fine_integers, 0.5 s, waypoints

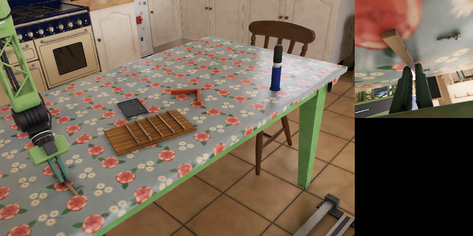R 555 86 5, -49 -50 -71, 71 -70 0, 8. Base. Camera -150 -360 633, 86 10 -50, 8 -99 -7
55482,8596,517,24614,10236,-10035,798,0,0,0

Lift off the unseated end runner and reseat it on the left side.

56237,8554,3148,24963,10491,-9539,0,2,0,1
